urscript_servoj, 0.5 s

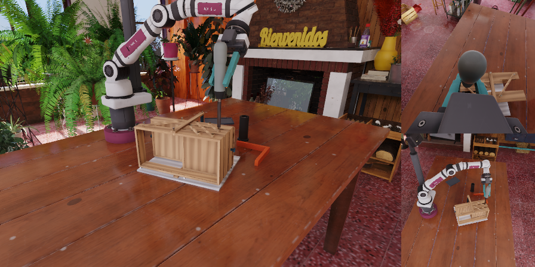R joints -21 47 47 -75 110 61, 526 34 296, 16 -62 -77, -97 -26 1, 29. Camera 954 -446 395, -67 65 -36, 69 72 -1
servoj([-0.3632, 0.8167, 0.8283, -1.3154, 1.9257, 1.0694])
rq_move(162)

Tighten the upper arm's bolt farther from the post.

servoj([-0.3628, 0.8222, 0.8355, -1.3188, 1.9217, 1.0750])
rq_move(254)
